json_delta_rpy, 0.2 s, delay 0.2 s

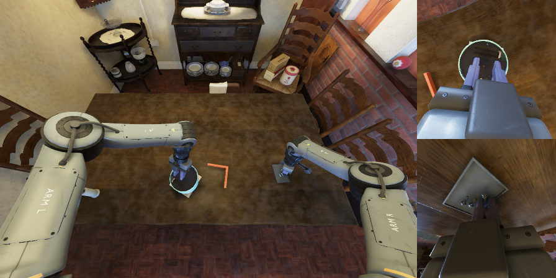R 457 -481 23, -14 -22 -96, 84 -55 0, 11. L 395 147 179, -37 19 -91, 50 86 -3, 30. Base. Head 0 62. Camera 224 0 879, 47 0 -88, 0 -100 0

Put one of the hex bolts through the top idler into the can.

{"right": {"rotation": {"roll": -0.2, "pitch": 0.0, "yaw": 0.0}}}
